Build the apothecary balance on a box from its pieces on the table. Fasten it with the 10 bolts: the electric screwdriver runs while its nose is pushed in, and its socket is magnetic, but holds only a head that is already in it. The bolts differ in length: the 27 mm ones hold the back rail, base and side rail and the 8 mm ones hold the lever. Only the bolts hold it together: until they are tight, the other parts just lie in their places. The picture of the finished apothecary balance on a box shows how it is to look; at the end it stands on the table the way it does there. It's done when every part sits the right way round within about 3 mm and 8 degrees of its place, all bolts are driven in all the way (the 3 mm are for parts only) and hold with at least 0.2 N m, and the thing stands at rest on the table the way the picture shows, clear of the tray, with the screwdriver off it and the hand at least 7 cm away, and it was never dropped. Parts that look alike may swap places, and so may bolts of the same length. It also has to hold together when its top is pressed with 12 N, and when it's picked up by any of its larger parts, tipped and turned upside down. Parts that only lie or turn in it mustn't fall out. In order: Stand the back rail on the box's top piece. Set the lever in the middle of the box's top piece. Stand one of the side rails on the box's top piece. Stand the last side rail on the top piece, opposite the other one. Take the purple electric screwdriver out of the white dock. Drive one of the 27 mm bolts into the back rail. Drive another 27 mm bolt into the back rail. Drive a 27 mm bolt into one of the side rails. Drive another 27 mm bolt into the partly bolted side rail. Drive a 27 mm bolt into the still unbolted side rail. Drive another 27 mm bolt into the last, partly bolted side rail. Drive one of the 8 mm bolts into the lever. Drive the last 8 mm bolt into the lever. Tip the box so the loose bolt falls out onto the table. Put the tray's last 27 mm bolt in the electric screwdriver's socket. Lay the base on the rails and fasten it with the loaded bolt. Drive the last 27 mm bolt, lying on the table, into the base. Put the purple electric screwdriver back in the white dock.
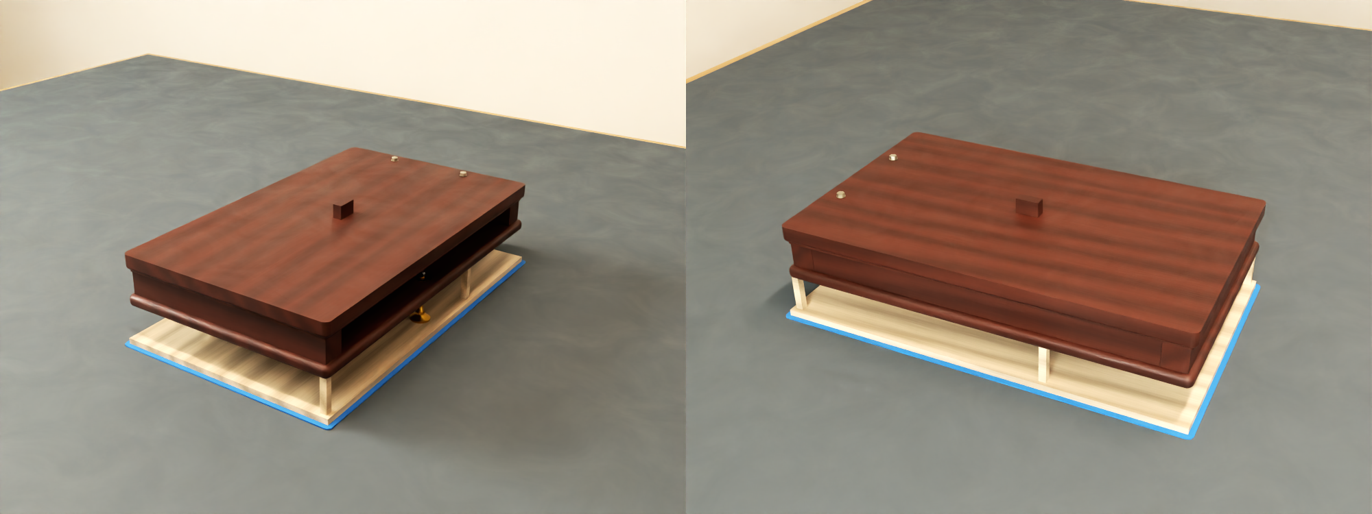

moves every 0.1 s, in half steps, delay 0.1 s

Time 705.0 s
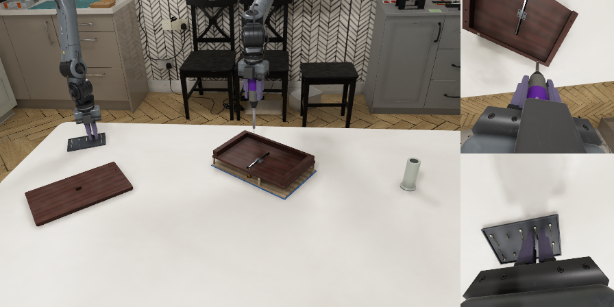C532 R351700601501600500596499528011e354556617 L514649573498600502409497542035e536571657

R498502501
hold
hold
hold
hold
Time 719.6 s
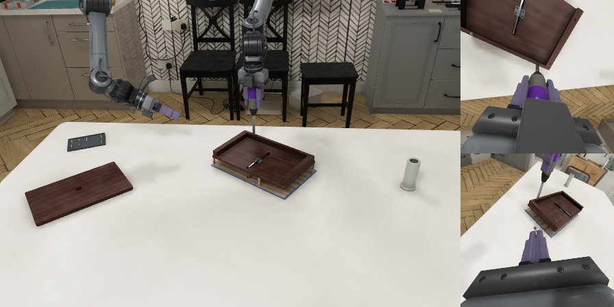C532 R447665573588546494518455412001e379571618 L514656573499600502409498542035e534572655

L501500497
L500488496
L498480494
L497474493
L498472494
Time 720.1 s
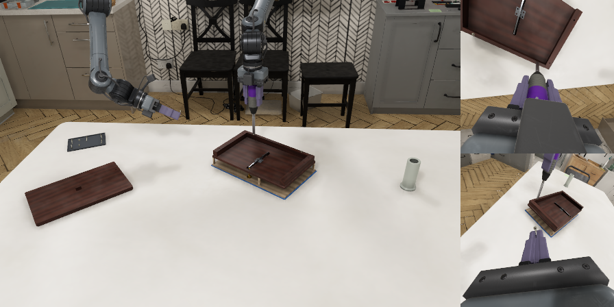C532 R447664573588546494518455412001e379571618 L513653572499600502409498542035e536572655

L500478496
L499488498
L497494499
hold
hold
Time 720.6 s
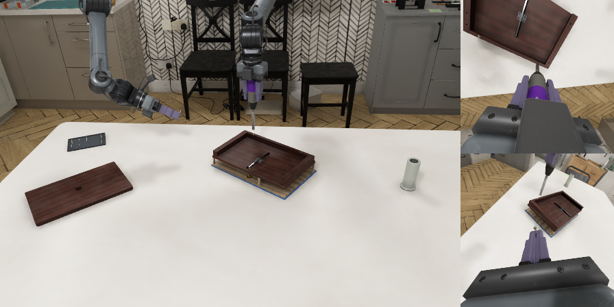C532 R447664573588546494518455412001e379571618 L513649571499600502409498542035e538572655

hold
hold
L500498500
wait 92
L498494501
L492490501498502501500
L481486505493506503500
L469480514488510502500
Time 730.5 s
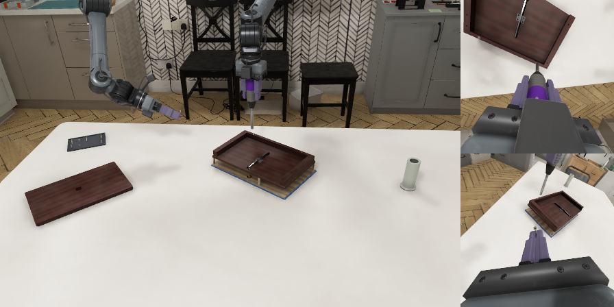C532 R447664573588546494518455412001e379571618 L511648571498600500410498543035e538572655

L452474521482516505500
L438472522479520506500
L427472528477522507500
L427472533475524508500e576490464
L426472535473524508500
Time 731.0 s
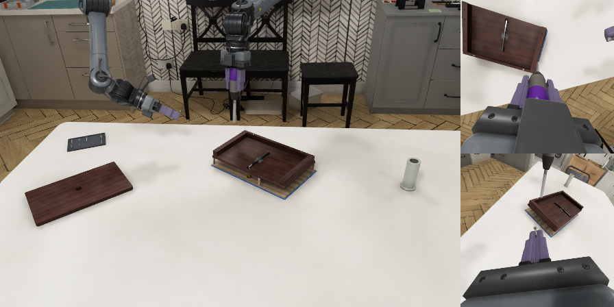C532 R447665573588546494518455412001e379571618 L496641578492598482419504558035e555568654

L421474535475524508500
L423474534475524508500e493506492
L425472533475524508500
L426472535474522506500
L425472529474522506500
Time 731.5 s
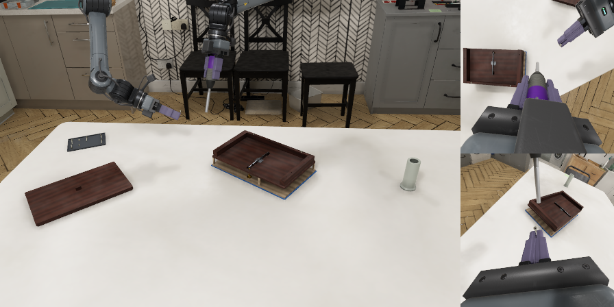C532 R447665573588546494518455412001e379571618 L475633587479590462433515573035e559568650

L431480522479520506500
R500500500 L442492516482516505500
L456502508487512505500
L473508502
L489508498498502501500
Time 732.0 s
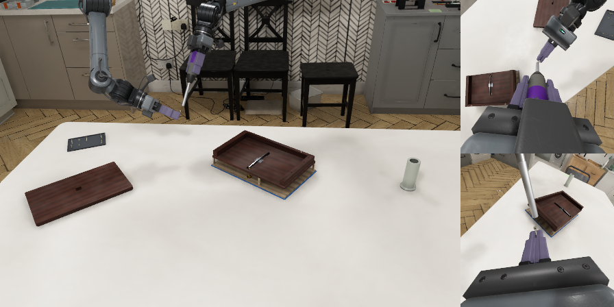C532 R446665573588546494518455412001e379571618 L459631592468581451444525579035e553570652

L493504498
L497500499
hold
hold
hold
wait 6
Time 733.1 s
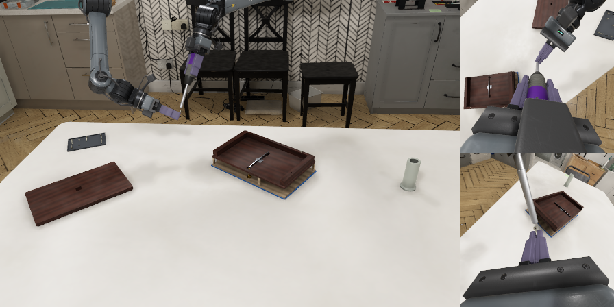C532 R447665573588546494518455412001e379571618 L458632591468581451444526579035e552571651

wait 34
L500500500
L500506500
L500510500
L500508500
L499504498
L497502497
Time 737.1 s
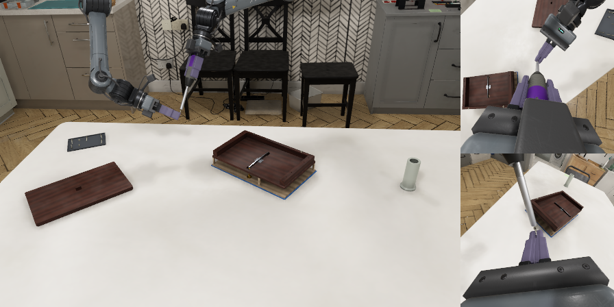C532 R447665573588546494518455412001e379571618 L458634591468581451444526579035e552571651

L497502497
L497504499
L500504500
R500498500 L500500500
L499498498
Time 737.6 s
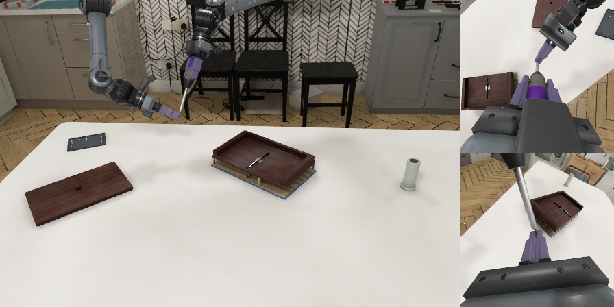C532 R446665573588547494518455412001e379571618 L457635591468581451444526579035e551571650

L501500497
hold
L502502499
L499504498
hold
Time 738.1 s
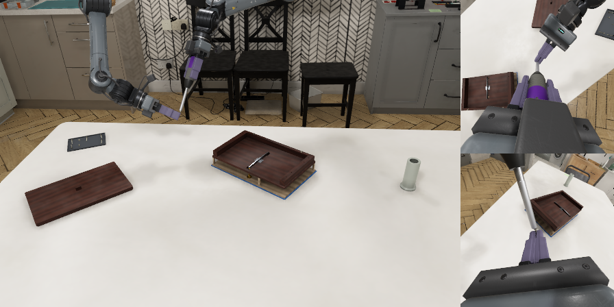C532 R446665573588547494518455412001e379571618 L457635591468581451444526579035e551571650

hold
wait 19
L500498500
L501496502
L503496501
hold
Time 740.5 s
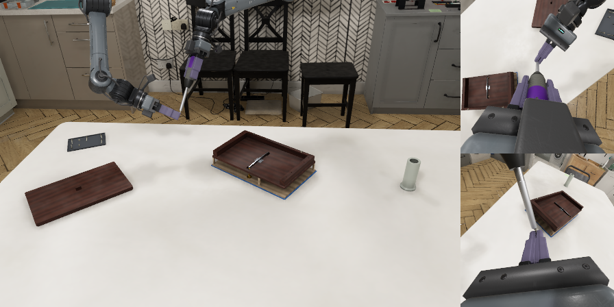C532 R447664573588546494518455412001e379571618 L458635591468581451444526579035e551571650

L500500500
L498502501
L498502501
L499500498
L501500497
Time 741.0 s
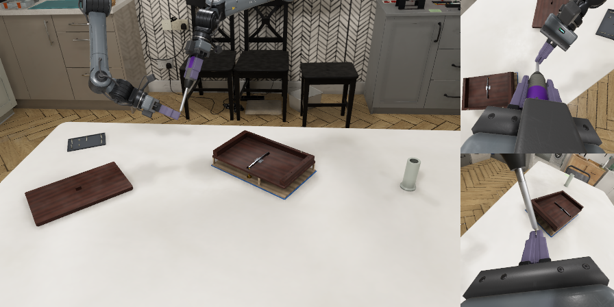C532 R446664573588547494518455412001e379571618 L458635591468581450444526579035e551571650

L504500499
L503500501499506496500
L499500503495510493500
L498500501500498500500
L498500501508484510500
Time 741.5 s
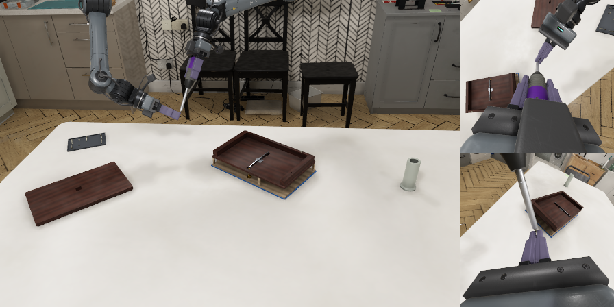C532 R447664573588546494518455412001e379571618 L458635591468580450447529580035e552571650

R500500500 L500502500
L500502500499504498500
L499502498498508494500
hold
hold
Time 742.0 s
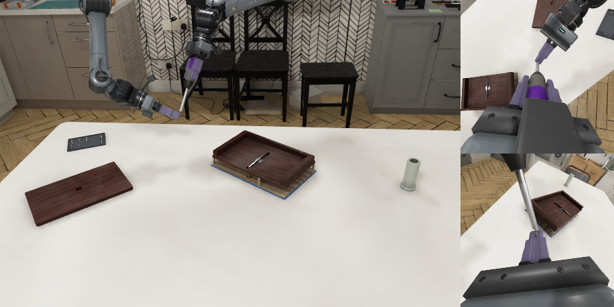C532 R446665573588547494518455412001e379571618 L457636590468581450444526579035e551571650

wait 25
L501500502
L501496502
L501492504
L502490506
L502488506e507498497
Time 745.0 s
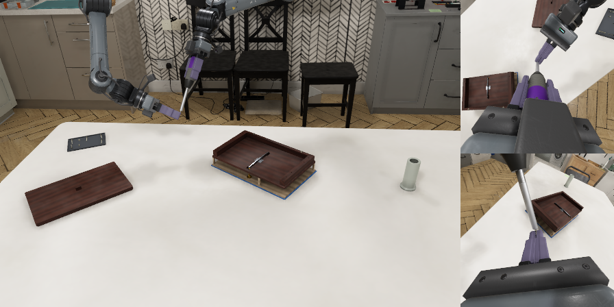C532 R447664573589546494518455412001e379571618 L458635591468581451444526579035e551571651

L502486506
L498488501499502503500
L496492501
hold
hold
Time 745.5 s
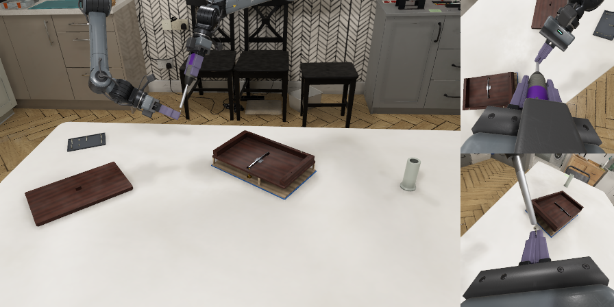C532 R447664573588546494518455412001e379571618 L458633592467581451445525579035e553570650

hold
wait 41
L502502499
L504506499
L504508499
L502508499
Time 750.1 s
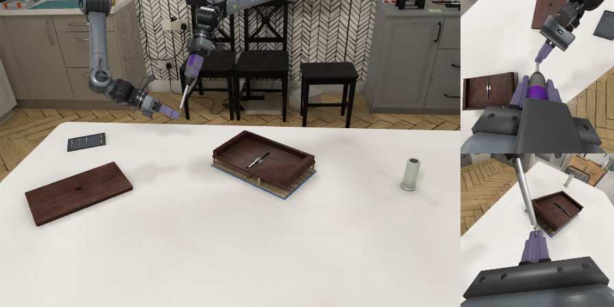C532 R446664573588546494518455412001e379571618 L458633591467581451445525579035e553570650

L499506498
L499502496
L497502497
L497502499
hold
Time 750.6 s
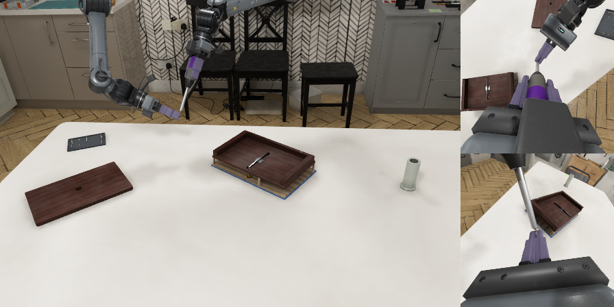C532 R446664573588546494518455412001e379571618 L458635591467580451445526579035e553571649

L499500498
L501500497
L502500499
L503500501501496502500
L503498501504490505500
